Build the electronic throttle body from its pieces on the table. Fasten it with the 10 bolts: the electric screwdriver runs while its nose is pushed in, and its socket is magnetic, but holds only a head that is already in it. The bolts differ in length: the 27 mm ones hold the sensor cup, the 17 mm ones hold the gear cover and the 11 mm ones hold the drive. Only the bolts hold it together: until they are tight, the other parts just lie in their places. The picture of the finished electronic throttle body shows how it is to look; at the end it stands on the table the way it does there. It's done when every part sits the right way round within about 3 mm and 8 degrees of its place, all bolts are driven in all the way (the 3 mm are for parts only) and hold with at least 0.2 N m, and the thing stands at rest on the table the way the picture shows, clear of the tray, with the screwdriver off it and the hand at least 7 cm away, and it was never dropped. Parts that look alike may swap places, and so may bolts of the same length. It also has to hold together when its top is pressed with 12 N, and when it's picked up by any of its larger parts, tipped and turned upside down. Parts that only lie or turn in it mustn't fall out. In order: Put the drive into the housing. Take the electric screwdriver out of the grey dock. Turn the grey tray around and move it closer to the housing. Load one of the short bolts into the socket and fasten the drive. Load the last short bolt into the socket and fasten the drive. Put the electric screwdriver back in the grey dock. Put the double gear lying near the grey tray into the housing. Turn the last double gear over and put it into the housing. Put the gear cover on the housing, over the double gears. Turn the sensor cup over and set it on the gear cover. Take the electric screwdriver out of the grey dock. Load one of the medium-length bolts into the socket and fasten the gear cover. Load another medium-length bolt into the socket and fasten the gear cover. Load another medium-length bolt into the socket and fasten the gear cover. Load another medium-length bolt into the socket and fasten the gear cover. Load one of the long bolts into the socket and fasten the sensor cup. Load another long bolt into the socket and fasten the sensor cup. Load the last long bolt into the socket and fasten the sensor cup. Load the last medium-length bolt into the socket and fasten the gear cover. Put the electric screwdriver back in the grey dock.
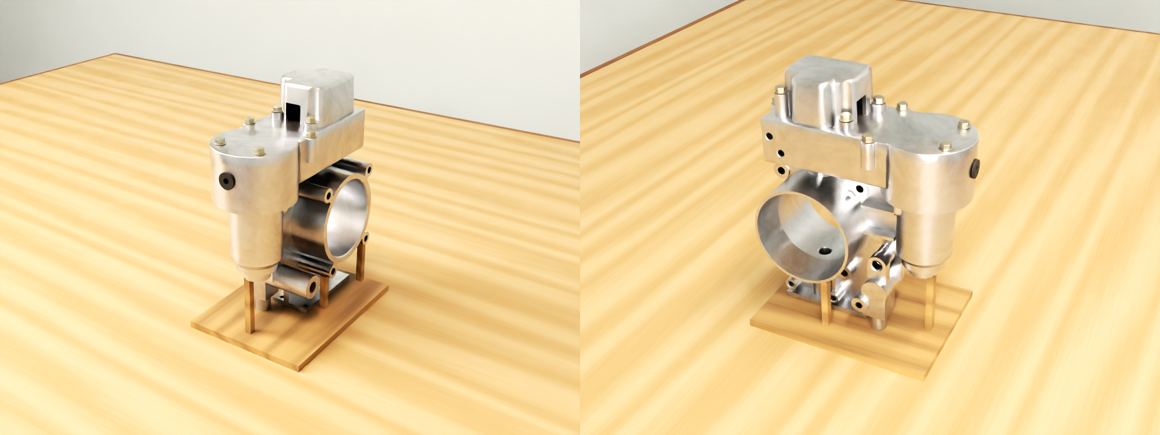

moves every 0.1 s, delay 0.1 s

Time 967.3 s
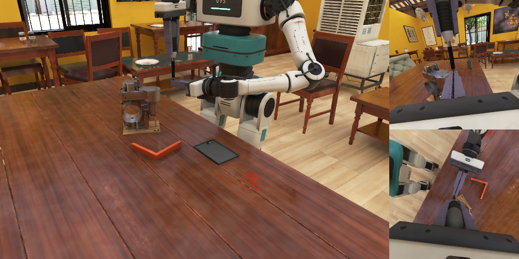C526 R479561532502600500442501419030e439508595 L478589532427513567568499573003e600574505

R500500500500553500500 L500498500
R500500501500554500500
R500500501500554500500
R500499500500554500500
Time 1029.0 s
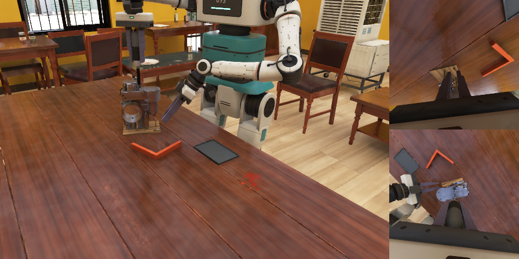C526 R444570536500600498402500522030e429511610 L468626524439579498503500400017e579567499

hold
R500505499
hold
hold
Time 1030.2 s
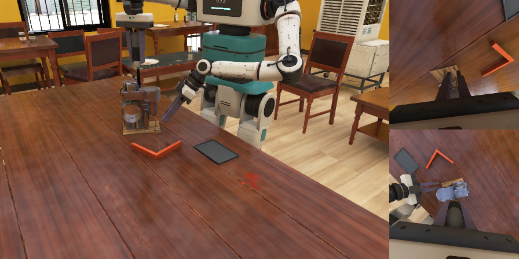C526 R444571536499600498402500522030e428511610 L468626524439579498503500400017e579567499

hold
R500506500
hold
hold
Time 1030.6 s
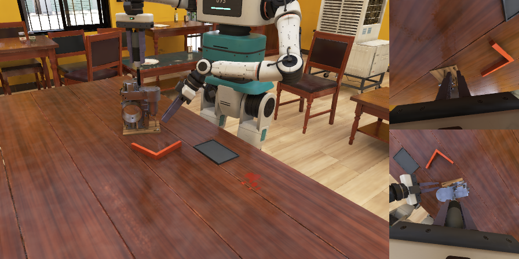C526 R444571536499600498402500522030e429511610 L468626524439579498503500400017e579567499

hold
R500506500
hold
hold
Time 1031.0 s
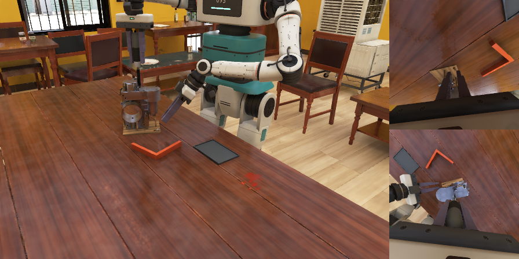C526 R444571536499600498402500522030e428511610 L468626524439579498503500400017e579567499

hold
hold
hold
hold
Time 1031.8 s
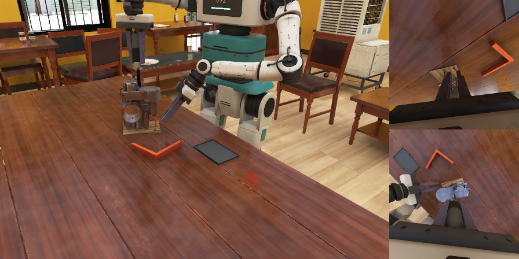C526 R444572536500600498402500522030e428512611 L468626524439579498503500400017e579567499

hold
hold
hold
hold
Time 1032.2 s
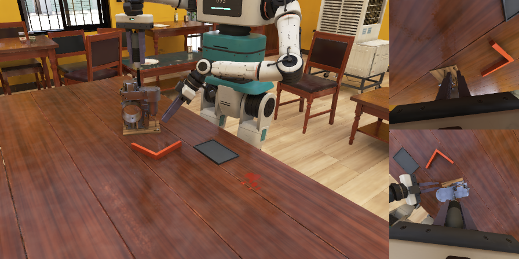C526 R444572536500600498402500522030e428512610 L468626524439579498503500400017e579567499

hold
hold
hold
hold
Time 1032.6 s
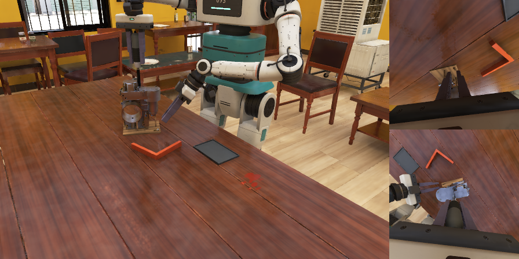C526 R444572536500600498402500522030e428512610 L468626524439579498503500400017e579567499

hold
hold
hold
hold
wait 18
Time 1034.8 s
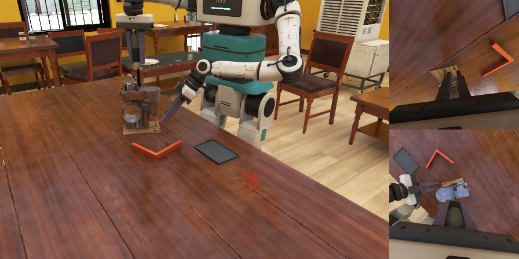C526 R444572536500600498402500522030e428512610 L468626524439579498503500400017e579567499

hold
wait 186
R500502500 L499502499
R499497500 L496504499
R499491500 L493507500
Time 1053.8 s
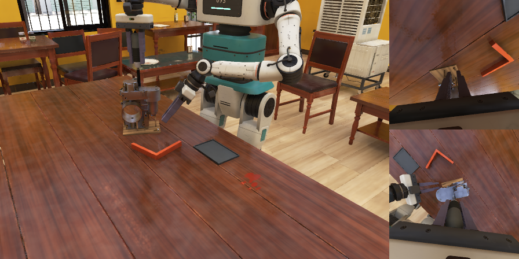C526 R444572536500600498402500522030e428512610 L468626524439579498503500400017e579567499

R499483500 L492509499
R500477501 L492510499500501500500
R501482500 L492511499
R501490500 L491510499
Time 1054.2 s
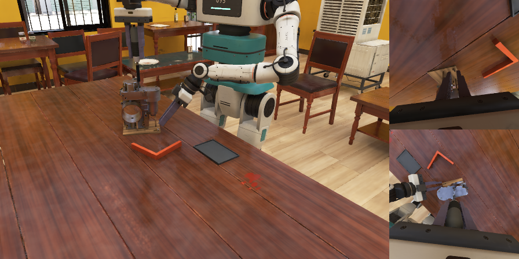C526 R444565536500600498402501522030e429509611 L465630523439579499503501400017e576568500

L492508500
L494506500500501501500
L496504500
L498503499500500500500
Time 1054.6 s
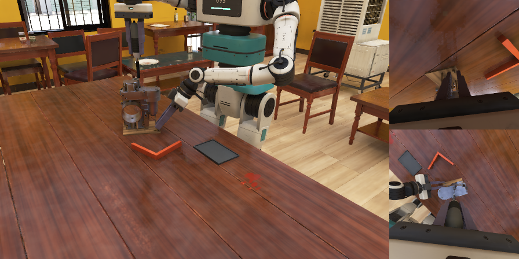C526 R444563536500600498402500522030e429508610 L461633523439579499502501400017e573569501

R500499500 L497503500
L497503500
L498503500
L498503500
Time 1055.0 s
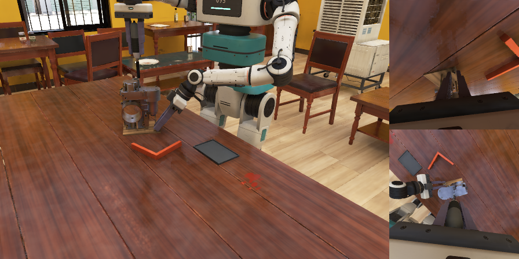C526 R444563536500600498402500522030e429508610 L460635523439579499502501400017e572570502

L498502500
L499501500
hold
hold
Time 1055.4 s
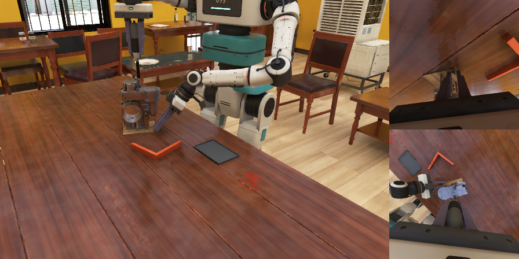C526 R444563536500600498402500522030e429508610 L459636523439579499502501400017e571570502

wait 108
L500501501
L500501502500500500483
hold
L500501501
hold
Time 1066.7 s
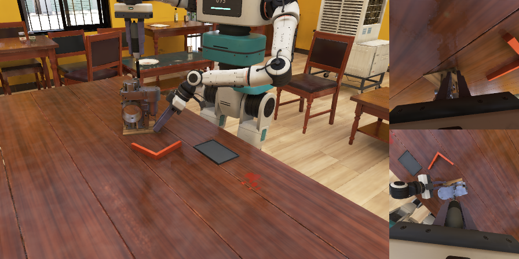C526 R444563536500600498402500522030e429508610 L459636523439579499502501400017e571570503

hold
hold
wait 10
L502499500
L504495500
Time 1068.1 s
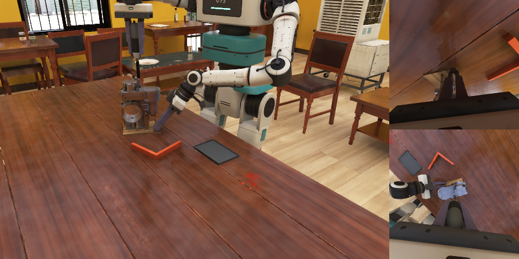C526 R444563536500600498402500522030e429508610 L459636523439579499502501400008e571570503

L505491500
L507489500
L509488500
L510487499
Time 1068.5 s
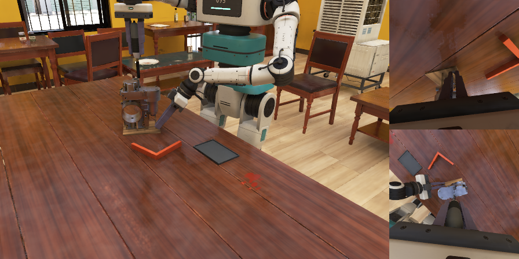C526 R444563536500600498402500522030e429508610 L462633524439579499502501400008e574569501

L509488500
L507491500
L504495500
L502498500
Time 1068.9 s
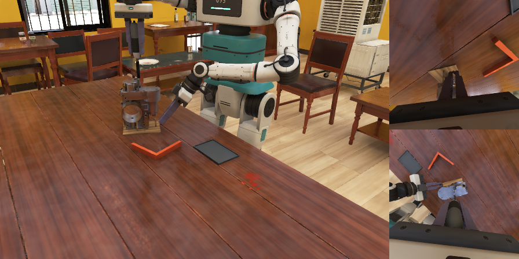C526 R444563536500600498402500522030e429508610 L465627523439579499502501400008e577567499

hold
hold
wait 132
L501499500
L508495498
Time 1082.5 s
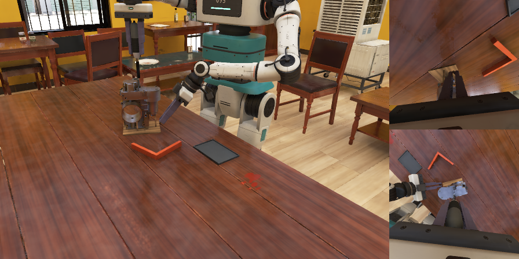C526 R444563536500600498402500522030e429508610 L466627523439579499502501400008e578567499

L515492494500498500500
L521494486500496500500e522497497
L525499479501494499500
L527501474501494499500
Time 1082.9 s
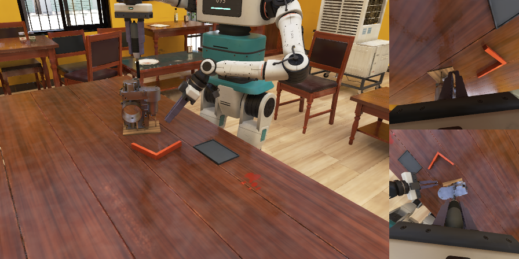C526 R444563536500600498402500522030e429508610 L473625519439579497506501400008e584565497

L528501473500494500500
L530501474500493500500
L531501475500493499500
L530501474500493500500
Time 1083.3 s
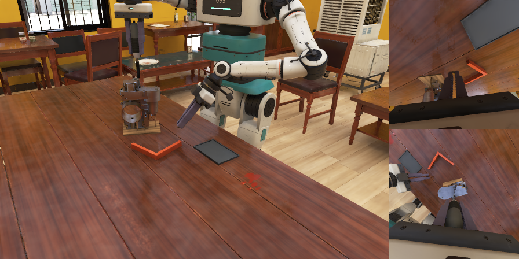C526 R444563536500600498402500522030e429508610 L486625507440580491516501401008e597562495

L529502474500493500500
L530503473500493500500
L529504473499494500500
L528506473499494500500
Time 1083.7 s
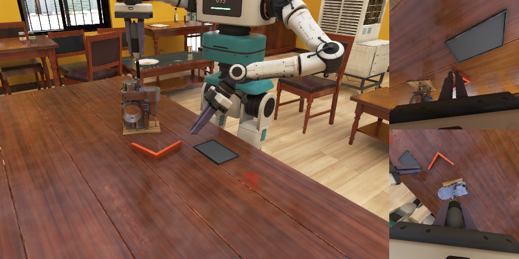C526 R444563536500600498402500522030e429508610 L499626495441580485527501404008e610556495

L527506472500493500500
L528506473500493500500
L528506475500493500500
L525507478500494500500
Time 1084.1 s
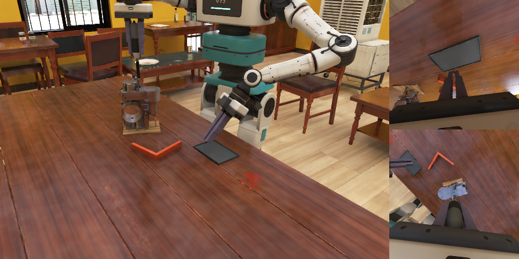C526 R444563536500600498402500522030e429508610 L511629483443579479536501407008e619551497

L520509483499496500500
L511512491499498500500
L503513498500499500500
L499510501
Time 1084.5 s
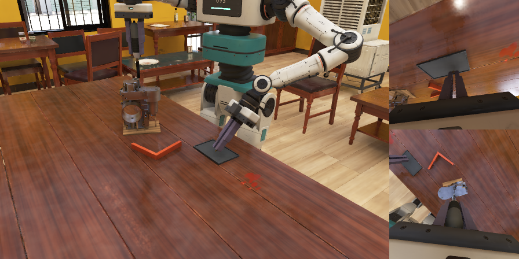C526 R444563536500600498402500522030e429508610 L518633477444579475541501409008e624548498

L499506501
L500504500
L501503500500500500514
L500501500500500500507
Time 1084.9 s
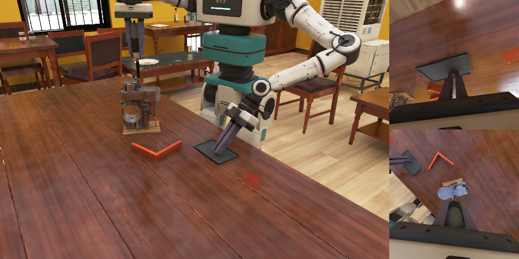C526 R444563536500600498402500522030e429508610 L518636477444579475541501409008e623550498

L500500500
hold
hold
hold
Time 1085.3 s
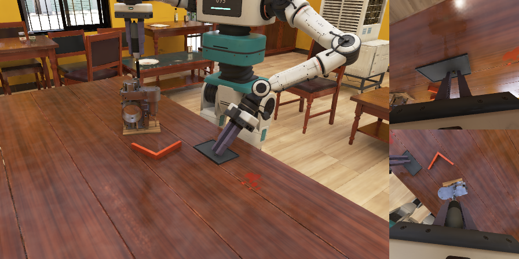C526 R444563536500600498402500522030e429508610 L518636477444579475541501409015e623550498

hold
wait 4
L500498499
L500496499
L500495499502499498500
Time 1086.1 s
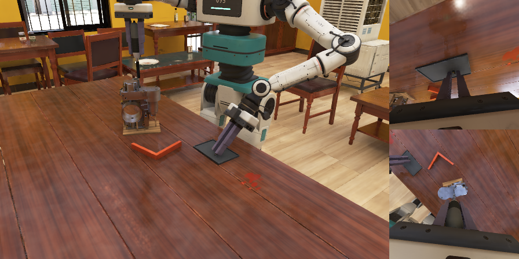C526 R444563536500600498402500522030e429508610 L518636477444579475541501409015e623550498

L499495499504498494503
L498495499507496488500
L498496499510494483500
L498497499512494480500
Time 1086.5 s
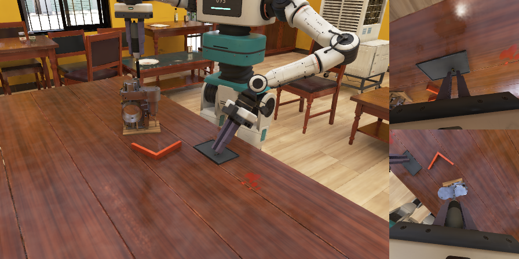C526 R444563536500600498402500522030e429508610 L518633476453586478545502411015e619549496

L499498499513493479496
L499497499512493480500
L499496499510494482494
L499497499507496487500
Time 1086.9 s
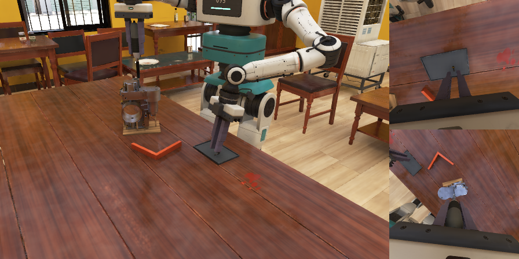C526 R444563536500600498402500522030e429508610 L517632476483598492554503416013e601551491

L500498500504498492500
L501499501502499496500
L500500500
hold
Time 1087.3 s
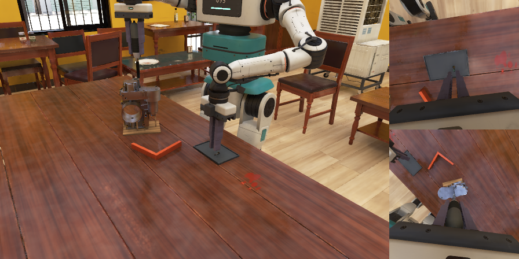C526 R444563536500600498402500522030e429508610 L516631476497600499558501418012e591551489

hold
hold
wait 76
L500501500
L500504500
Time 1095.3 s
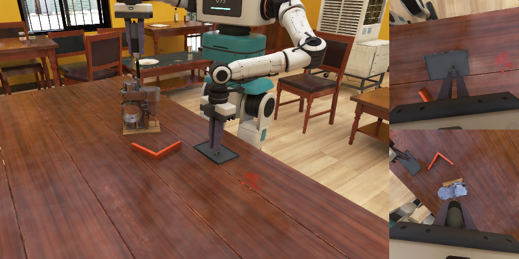C526 R444563536500600498402500522030e429508610 L516631475497600499558501419012e591551489

L501508500500501500500
L502511500500502500500
L502511500
L501509500500501500500
